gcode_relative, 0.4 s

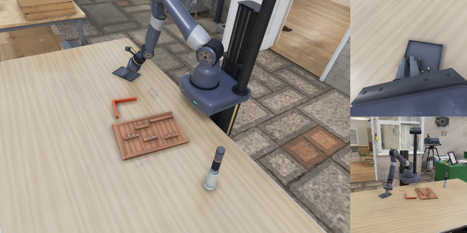R 358 -402 779, 54 -39 -74, -58 -82 0, 10. Base. Camera 844 817 1641, -44 -59 -68, -84 54 8

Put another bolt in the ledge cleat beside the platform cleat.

G91 G1 X-0.8 Y0.1 Z-0.9 A0.0 B0.0 C0.0 S0.1
